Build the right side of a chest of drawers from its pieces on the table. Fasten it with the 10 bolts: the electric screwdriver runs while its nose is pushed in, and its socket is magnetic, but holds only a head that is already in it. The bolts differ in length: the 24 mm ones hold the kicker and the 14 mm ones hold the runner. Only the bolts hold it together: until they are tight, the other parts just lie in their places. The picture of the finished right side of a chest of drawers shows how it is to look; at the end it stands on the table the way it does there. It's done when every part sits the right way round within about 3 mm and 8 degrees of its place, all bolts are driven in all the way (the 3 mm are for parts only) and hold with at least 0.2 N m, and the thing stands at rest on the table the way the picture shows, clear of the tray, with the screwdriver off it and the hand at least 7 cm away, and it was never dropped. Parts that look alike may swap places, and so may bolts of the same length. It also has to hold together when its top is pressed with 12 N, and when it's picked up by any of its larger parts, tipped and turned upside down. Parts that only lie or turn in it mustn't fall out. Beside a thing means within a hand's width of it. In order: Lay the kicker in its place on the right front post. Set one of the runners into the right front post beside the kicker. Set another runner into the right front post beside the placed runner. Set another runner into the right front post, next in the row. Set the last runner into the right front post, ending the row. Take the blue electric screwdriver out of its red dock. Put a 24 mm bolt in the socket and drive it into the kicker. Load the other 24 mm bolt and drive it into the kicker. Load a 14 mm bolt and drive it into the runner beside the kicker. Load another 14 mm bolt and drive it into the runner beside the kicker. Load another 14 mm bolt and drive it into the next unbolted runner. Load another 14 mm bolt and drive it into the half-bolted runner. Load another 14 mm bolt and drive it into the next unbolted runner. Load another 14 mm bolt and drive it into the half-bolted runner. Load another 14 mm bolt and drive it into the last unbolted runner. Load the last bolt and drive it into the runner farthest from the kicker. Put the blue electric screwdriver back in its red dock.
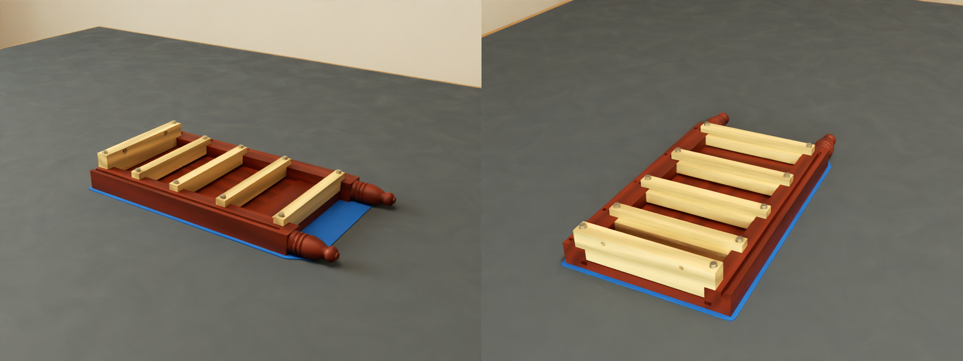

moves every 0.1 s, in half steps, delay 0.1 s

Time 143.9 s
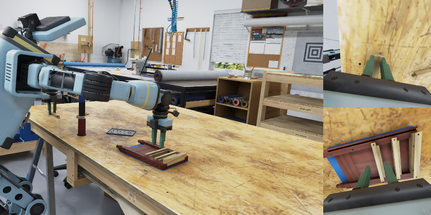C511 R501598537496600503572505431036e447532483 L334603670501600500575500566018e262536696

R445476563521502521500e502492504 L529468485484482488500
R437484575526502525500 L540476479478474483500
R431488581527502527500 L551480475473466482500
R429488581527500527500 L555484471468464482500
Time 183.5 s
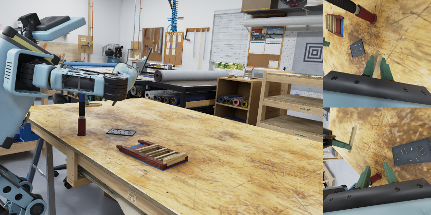C511 R431569619458579545581555480036e458535518 L396582644543577453444564553017e301543699

R444478570482554545500 L529486458495506485500
R449488564484546539500 L526490464495504490500
R459506552489532528500 L521494473497502495500
R468520539495518514500 L515498483
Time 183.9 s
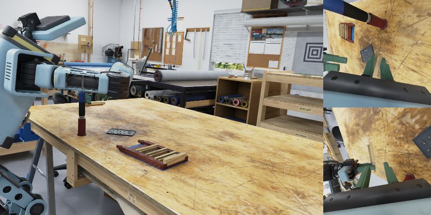C511 R420566633452571551551570450036e458535529 L401580636547571448452570553017e306545698

R471530530498506506500 L509500489
R475532523 L505500494
R483526517500500500500
R492514509
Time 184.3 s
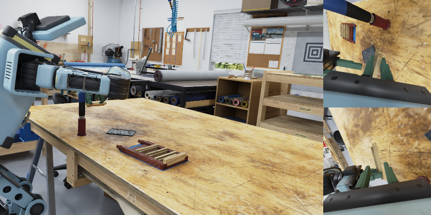C511 R414573639452571552548571448036e457538535 L403580634548571448452570552017e308545698

R497504503
L500500500
R500500500
hold
hold
hold
R500500500
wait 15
R499504502
R496508505
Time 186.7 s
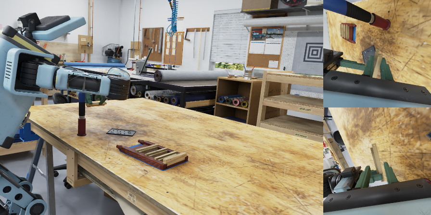C511 R414573639452571552548571448036e457539535 L403580634548571448452570552017e308545698

R491512508500502500500
R488516511
R485518514
R487518512
